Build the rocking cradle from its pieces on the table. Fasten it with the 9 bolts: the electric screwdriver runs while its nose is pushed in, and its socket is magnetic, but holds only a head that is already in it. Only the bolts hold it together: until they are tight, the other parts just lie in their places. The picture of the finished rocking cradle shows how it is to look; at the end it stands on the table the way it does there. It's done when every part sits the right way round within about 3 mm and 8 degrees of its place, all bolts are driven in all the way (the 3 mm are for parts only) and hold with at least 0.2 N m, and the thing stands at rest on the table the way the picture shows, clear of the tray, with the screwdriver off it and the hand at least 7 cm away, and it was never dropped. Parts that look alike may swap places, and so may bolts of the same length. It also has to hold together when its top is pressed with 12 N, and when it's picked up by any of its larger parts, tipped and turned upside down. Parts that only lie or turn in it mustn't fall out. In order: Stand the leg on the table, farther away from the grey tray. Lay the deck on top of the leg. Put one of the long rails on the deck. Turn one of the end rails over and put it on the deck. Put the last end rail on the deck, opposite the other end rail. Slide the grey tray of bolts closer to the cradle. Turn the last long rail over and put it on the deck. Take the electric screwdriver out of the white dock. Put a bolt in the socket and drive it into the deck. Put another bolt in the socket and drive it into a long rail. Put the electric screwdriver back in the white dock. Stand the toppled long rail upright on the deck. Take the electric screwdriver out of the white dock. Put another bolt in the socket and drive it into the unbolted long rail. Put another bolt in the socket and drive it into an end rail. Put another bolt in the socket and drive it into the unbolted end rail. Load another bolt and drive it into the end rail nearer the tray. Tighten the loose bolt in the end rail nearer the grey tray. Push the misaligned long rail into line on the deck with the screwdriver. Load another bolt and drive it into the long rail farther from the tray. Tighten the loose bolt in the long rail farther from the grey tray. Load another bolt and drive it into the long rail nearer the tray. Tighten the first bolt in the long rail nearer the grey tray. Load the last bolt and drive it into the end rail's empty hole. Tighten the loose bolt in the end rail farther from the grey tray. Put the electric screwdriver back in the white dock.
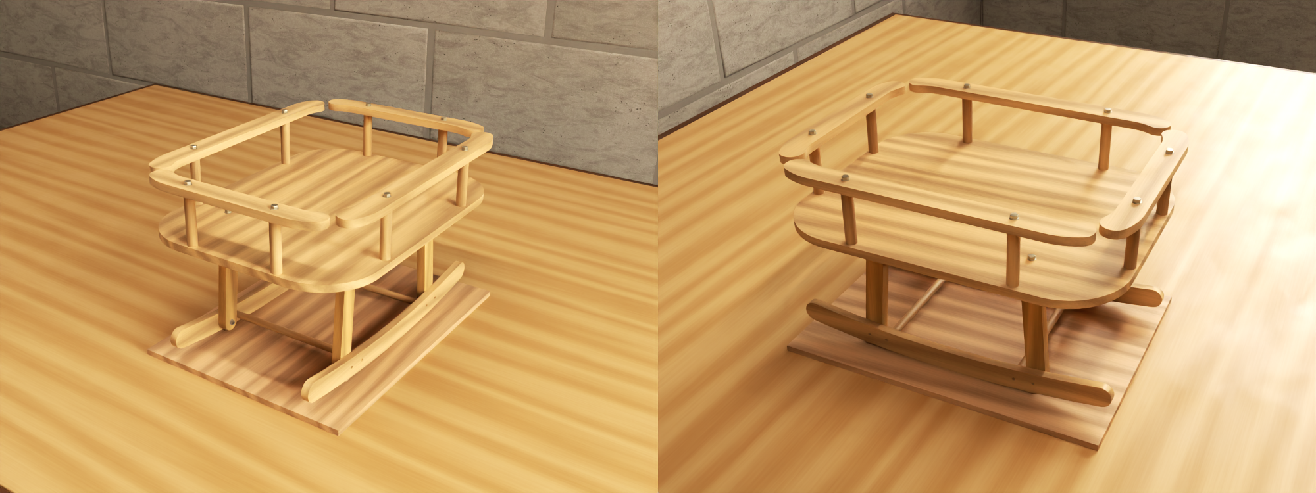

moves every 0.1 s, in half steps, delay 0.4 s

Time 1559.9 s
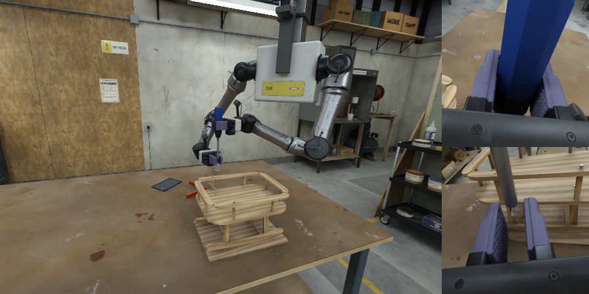C515 R496575478553501415415499447020e486544591 L490533477413500451451501587032e604557472

hold
hold
R500500500500500500497
R500500500500500500508
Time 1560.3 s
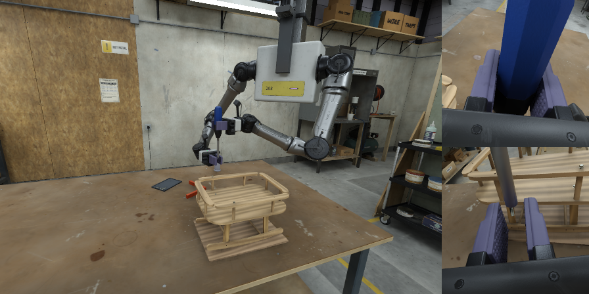C515 R496575478553501415415499447020e486544591 L490533477413500451451501587032e604557472

hold
hold
hold
R500498500500500500497
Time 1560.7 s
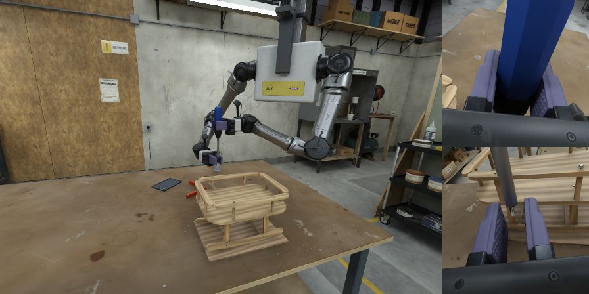C515 R496575478553501415415499447020e486544591 L490533477413500451451501587032e604557472

hold
hold
R500500500500500500497
hold
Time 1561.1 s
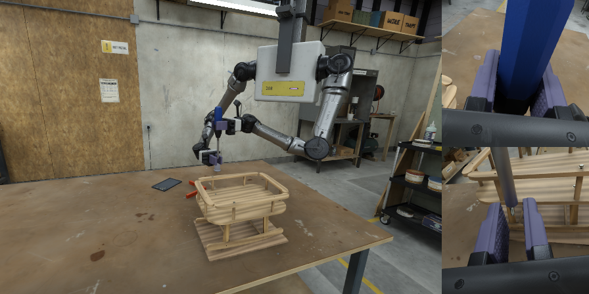C515 R496575478553501415415499447018e486544591 L490533477413500451451501587032e604557472

R499500499500500500497
hold
R500500500500500500497
hold
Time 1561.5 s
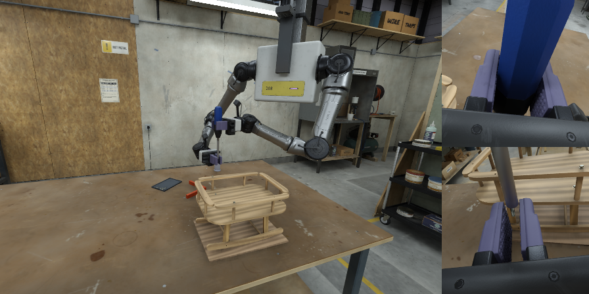C515 R496575478553501415415500447012e486544591 L490533477413500451451501587032e604557472

R500500500500500500506
L500504500
L500506500
R500492497
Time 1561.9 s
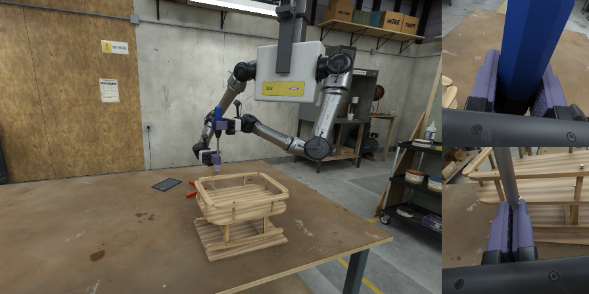C515 R496576478553502415415500447002e486544591 L490533477413499452452502587032e604557472

L501508501501500499500
hold
hold
hold
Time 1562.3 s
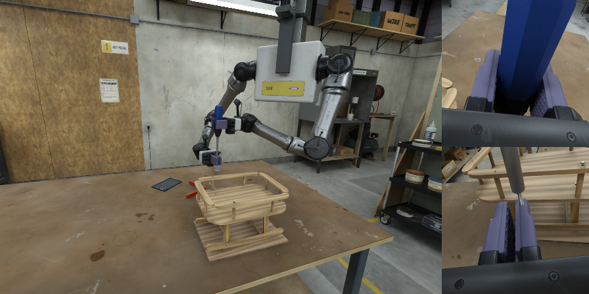C515 R496576478553502415415500447006e486544591 L490532477413498451451501587032e603557472

hold
hold
hold
hold
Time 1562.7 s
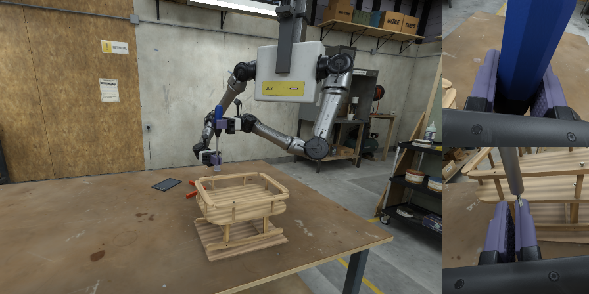C515 R496576478553502415415500447006e486544591 L490532477413498451451501587032e603557472

hold
hold
hold
hold
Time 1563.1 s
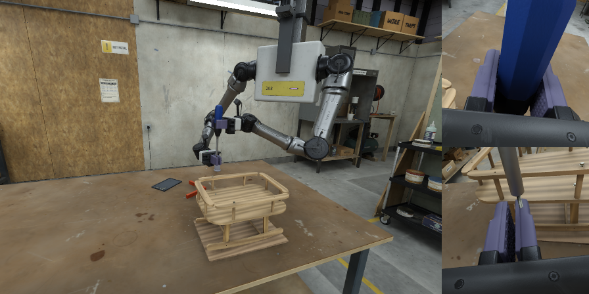C515 R496576478553502415415500447005e486544591 L490532477413498451451500587032e603557472

L501512499
hold
hold
hold
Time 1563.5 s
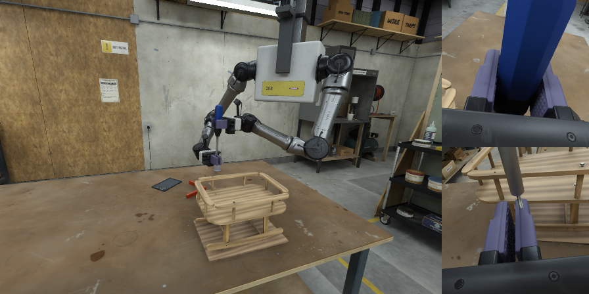C515 R496576478553502415415500447005e486544591 L490532477413498451451500587032e603557472

hold
hold
hold
hold
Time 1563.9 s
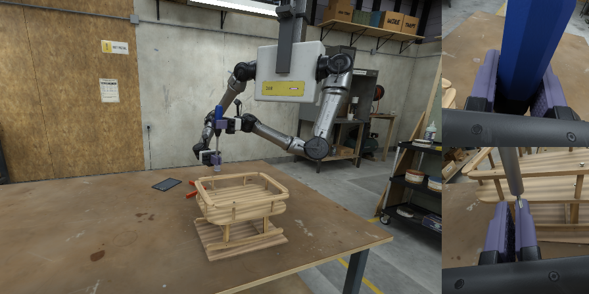C515 R496576478553502415415500447006e486544591 L490532477413498451451500587032e603557472

hold
hold
hold
hold
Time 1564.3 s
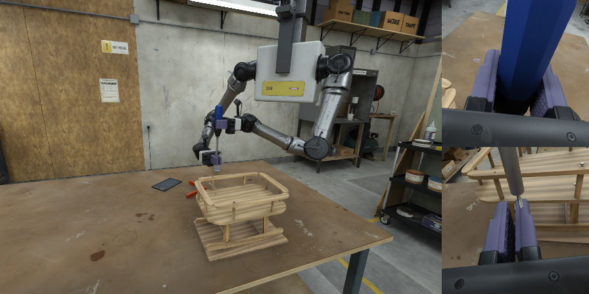C515 R496576477553502415415500447006e486544591 L490532477413498451451500587032e603557472

hold
hold
hold
hold
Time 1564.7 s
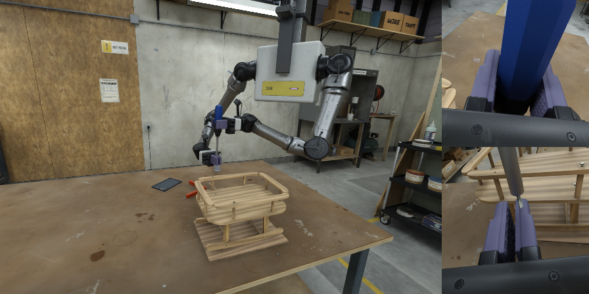C515 R496576478553502415415500447006e485544591 L490532477413498451451500587032e603557472

hold
hold
hold
hold
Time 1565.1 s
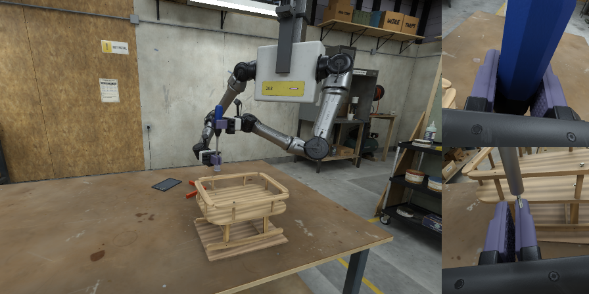C515 R496576478553502415415500447005e486544591 L490532477413498451451500587032e603557472

R499496499499500501497
hold
hold
R500494500499500499508
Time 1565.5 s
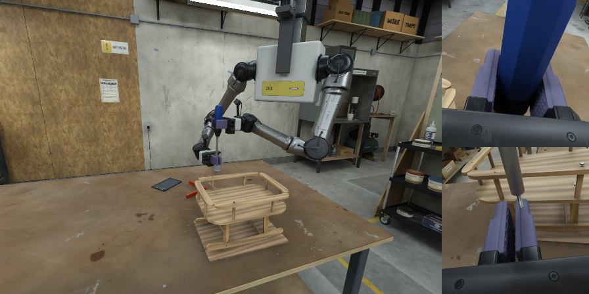C515 R496576478553502415415500447006e486544591 L490532477413498451451500587032e603557472

R501494501
hold
hold
hold
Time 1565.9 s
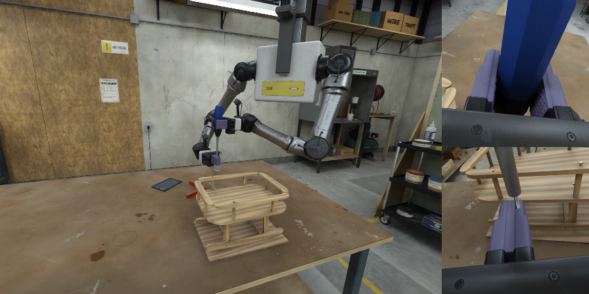C515 R496576477553503415415500447000e485544591 L490532477413498451451500587032e603557472

R499494499497500500497
hold
hold
R500496500500498500508
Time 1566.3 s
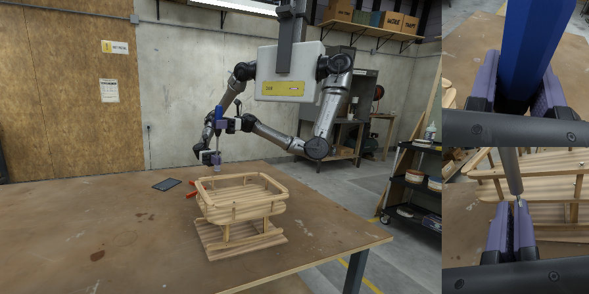C515 R496576478553502415415500447003e486544591 L490532477413498451451501587032e603557472

hold
hold
R500494500497500500500
R499494501497500500497
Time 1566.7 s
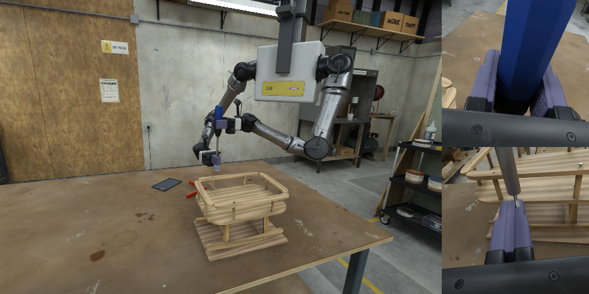C515 R496576477553502415415500447000e486545591 L490532477413499451451501587032e603557472

hold
hold
hold
hold
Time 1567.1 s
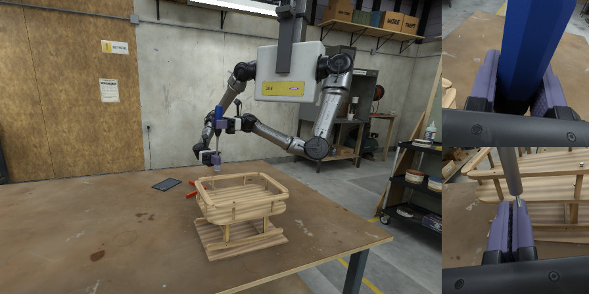C515 R496576477553502415415500447002e486544591 L490532477413498451451501587032e603557472

hold
hold
hold
hold
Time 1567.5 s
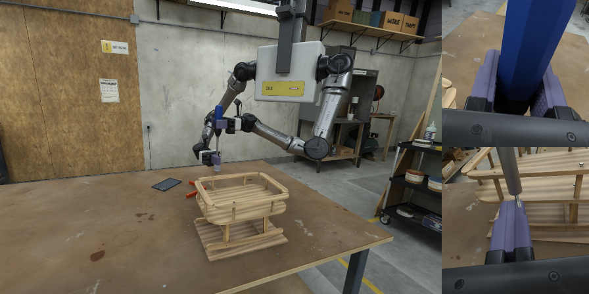C515 R496576478553502415415500447000e486544591 L490532477413498451451501587032e603557472

hold
hold
hold
hold
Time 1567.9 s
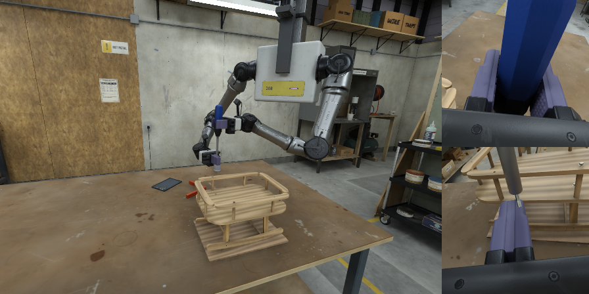C515 R496576478553502415415500447000e486544591 L490532477413498451451500587032e603557472

hold
hold
hold
hold
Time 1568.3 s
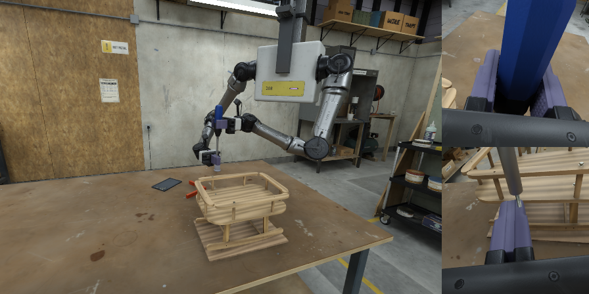C515 R496576478553502415415500447000e486544591 L490532477413498451451501587032e603557472

hold
hold
hold
hold
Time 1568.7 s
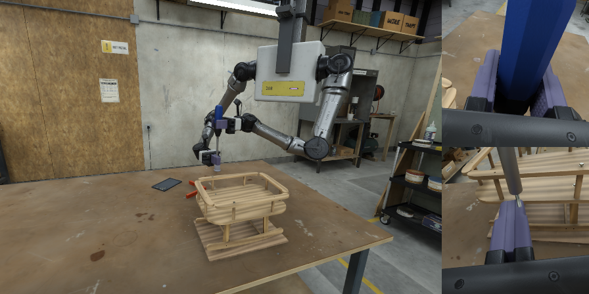C515 R496576478553502415415500447000e486544591 L490532477413498451451501587032e603557472

hold
hold
hold
hold
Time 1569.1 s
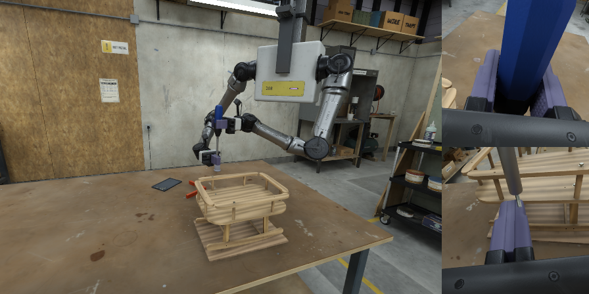C515 R496576478553502415415500447000e486544591 L490532477413498451451501587032e603557472

hold
hold
hold
hold
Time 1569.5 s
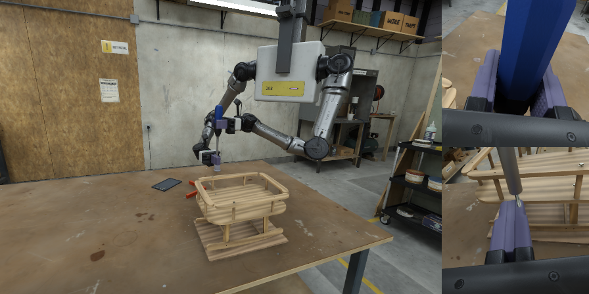C515 R496576478553502415415500447000e486544591 L490532477413498451451501587032e603557472

hold
hold
hold
R500500500
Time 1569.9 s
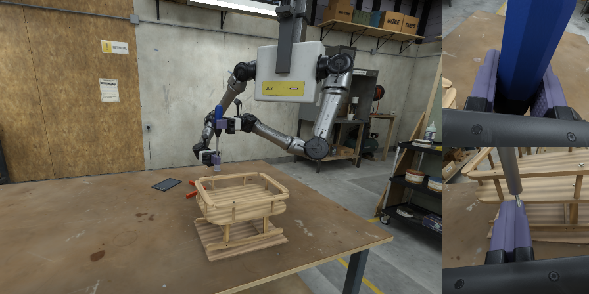C515 R496576478553502415415500447000e486544591 L490532477413498451451501587032e603557472

R500508500
R500514500
R499516499
R499512499
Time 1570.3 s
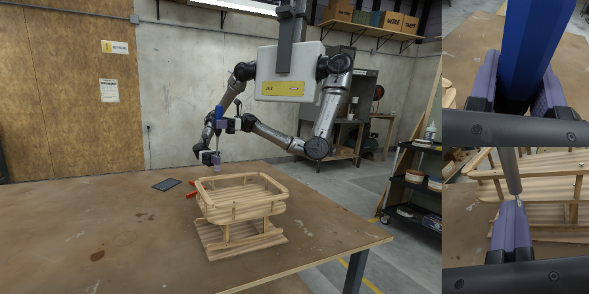C515 R496576478553502415415500447000e486544591 L490532477413498451451501587032e603557472

hold
hold
hold
hold
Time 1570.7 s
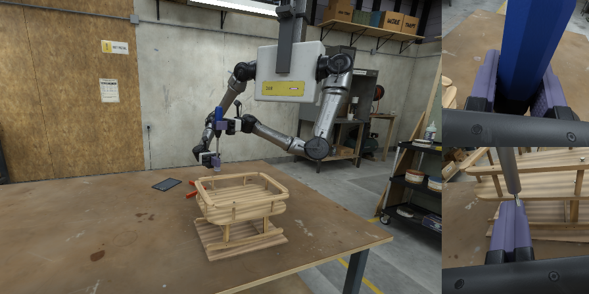C515 R496578477553501415415499447000e487546590 L490533477413499451451501587032e604557472

hold
hold
hold
hold
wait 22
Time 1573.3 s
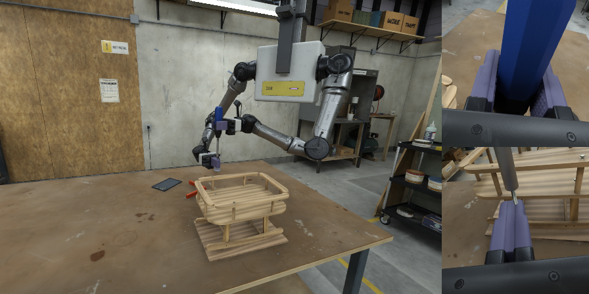C515 R496579477553501415415499447000e487546590 L490533477413499451451501587032e604557472

hold
hold
hold
hold
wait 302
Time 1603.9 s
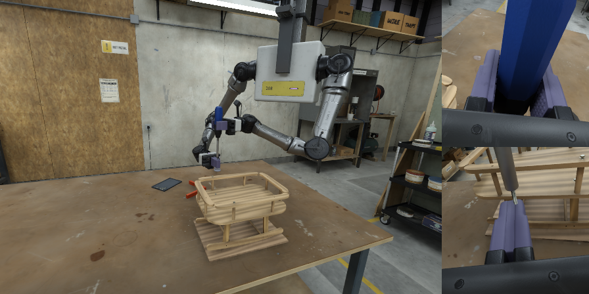C515 R496579477553501415415499447000e487546590 L490533477413499451451501587032e604557472

hold
hold
hold
hold
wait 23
